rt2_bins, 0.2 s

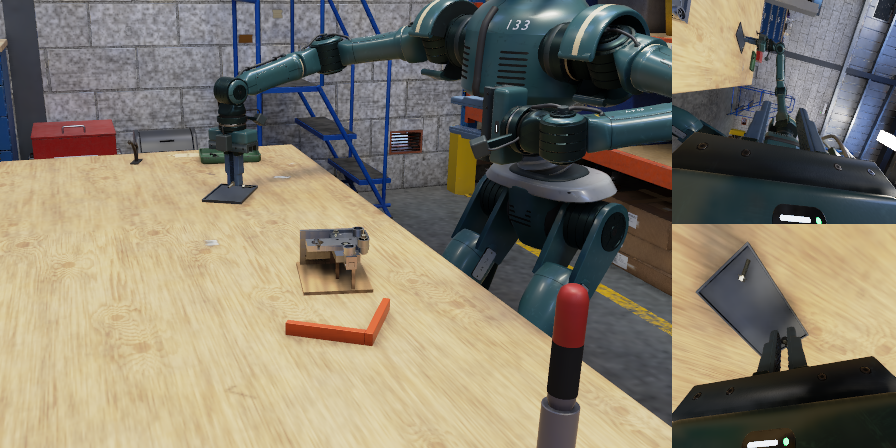R 464 -468 808, -1 1 -100, -43 90 2, 11. L 400 212 1058, 0 -100 0, 0 0 100, 36. Base. Camera 1240 1105 1267, -53 -79 -31, -83 56 1

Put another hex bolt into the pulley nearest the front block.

0 127 153 141 137 147 106 242 128 128 128 128 128 128 172 128 128 128
